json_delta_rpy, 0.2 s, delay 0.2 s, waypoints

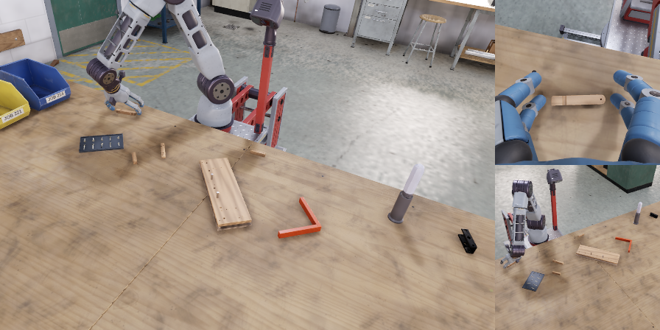R 531 -299 29, -56 -15 -81, -26 97 0, 97, tips 18 -56 147, 18 57 147, -18 57 147, -18 -57 147. Base. Camera 1561 660 764, -75 -29 -59, -42 90 9

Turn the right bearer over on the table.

{"arm": {"position": {"x": -6.0, "y": -0.8, "z": -6.3}, "rotation": {"roll": 7.4, "pitch": -24.0, "yaw": -1.6}, "thumb": {"thumb_x": 0.0, "thumb_y": -0.2, "thumb_z": 0.0}, "index": {"index_x": 0.0, "index_y": -0.6, "index_z": -0.2}, "middle": {"middle_x": 0.0, "middle_y": 0.2, "middle_z": -0.2}, "ring": {"ring_x": 0.0, "ring_y": -0.1, "ring_z": -0.2}}}
